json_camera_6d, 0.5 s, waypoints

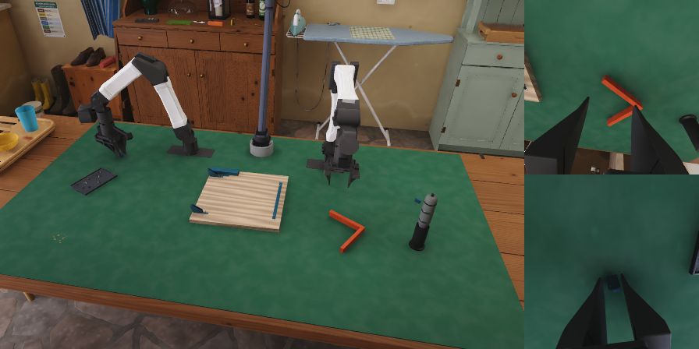R -589 -88 1672, 1 82 58, -46 52 -72, 26. L 259 28 1338, -5 93 35, 98 10 -14, 60. Camera 916, 0 -82 -58
{"right": {"position": [-0.589, -0.088, 1.672], "rotation": [0.890, 0.258, -0.377, -0.457, 0.518, -0.723], "gripper": 0.026}, "left": {"position": [0.259, 0.028, 1.338], "rotation": [0.171, -0.341, 0.924, 0.984, 0.105, -0.143], "gripper": 0.060}}

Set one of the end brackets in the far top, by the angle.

{"right": {"position": [-0.591, -0.085, 1.674], "rotation": [0.893, 0.252, -0.373, -0.450, 0.521, -0.725], "gripper": 0.011}, "left": {"position": [0.259, 0.028, 1.338], "rotation": [0.173, -0.341, 0.924, 0.984, 0.106, -0.145], "gripper": 0.060}}
